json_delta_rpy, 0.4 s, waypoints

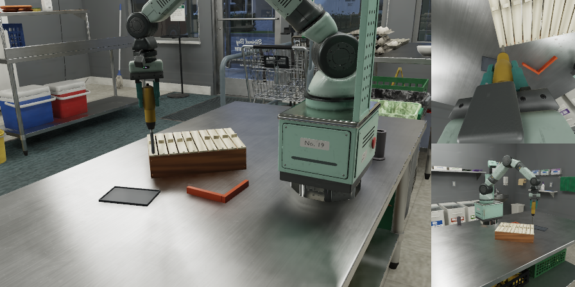R 491 178 244, 0 0 -100, -75 -66 1, 37. Camera -332 1118 513, 51 -80 -31, -85 -53 -3

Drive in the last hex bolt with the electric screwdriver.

{"arm": {"position": {"x": -0.7, "y": -0.5, "z": -3.7}, "rotation": {"roll": -0.7, "pitch": 0.5, "yaw": 0.0}, "grip": 0.00}}
